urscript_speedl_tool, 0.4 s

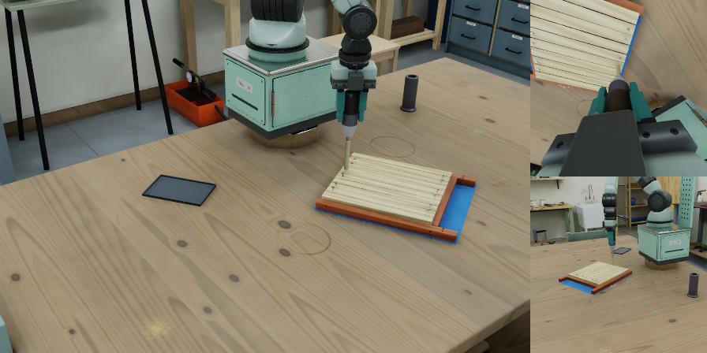R 194 600 1315, 0 100 1, -100 0 -2, 36. Camera 778, 0 50 87, 100 0 0

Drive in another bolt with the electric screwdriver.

speedl(in_tool([0.000, 0.000, 0.011, 0.00, 0.00, 0.00]), a=5)
rq_move(184)
